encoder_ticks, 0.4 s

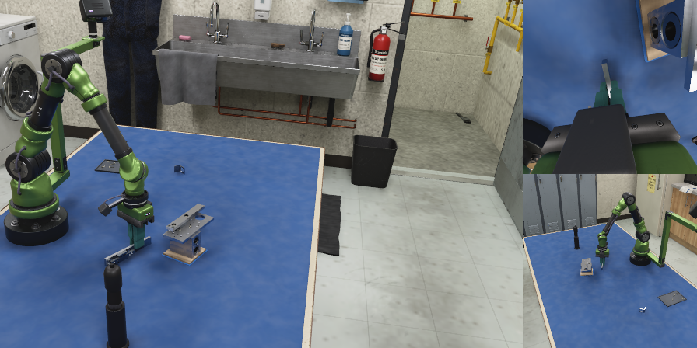R joints 5 20 -1 130 -9 35 -75, 310 -32 27, 0 0 -100, 87 -50 0, 8. Camera 770 -1210 832, -10 90 -42, 99 14 6
2100,2273,2034,3525,1950,2450,1193,8

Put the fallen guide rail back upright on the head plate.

2116,2238,2038,3519,1956,2507,1173,0
